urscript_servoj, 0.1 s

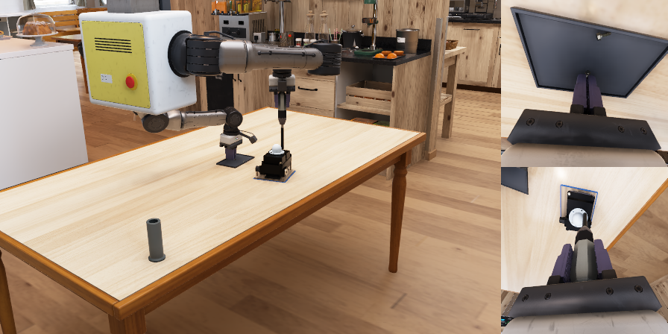R joints 83 37 -92 99 83 -84 -152, 536 -160 282, 2 1 -100, 57 -82 0, 30. L joints 36 7 -42 62 23 -90 125, 559 117 17, 0 9 -100, -100 -5 0, 2. Torso joints 429. Base. Camera -1072 -1215 733, 75 57 -34, 59 -80 -3
servoj([1.4510, 0.6448, -1.6057, 1.7273, 1.4498, -1.4633, -2.6529]) # right
rq_move(172) # right
servoj([0.6218, 0.1222, -0.7318, 1.0774, 0.4075, -1.5621, 2.1801]) # left
rq_move(251) # left
set_torso([0.429])
set_base([0.000, 0.000, 0.0000])

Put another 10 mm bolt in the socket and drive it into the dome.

servoj([1.4415, 0.6434, -1.6091, 1.7246, 1.4402, -1.4555, -2.6527]) # right
rq_move(255) # right
servoj([0.6201, 0.1226, -0.7312, 1.0744, 0.4087, -1.5563, 2.1780]) # left
rq_move(254) # left
set_base([0.000, 0.000, 0.0002])
